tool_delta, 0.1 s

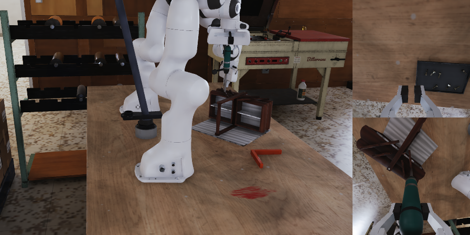R 257 305 1779, 0 100 0, -100 0 3, 30. L 323 582 2209, -16 98 -10, -25 6 97, 10. Camera 674, 1 34 94, 100 -3 0

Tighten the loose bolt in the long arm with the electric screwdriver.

R500500505500500500470 L485548513495485503501
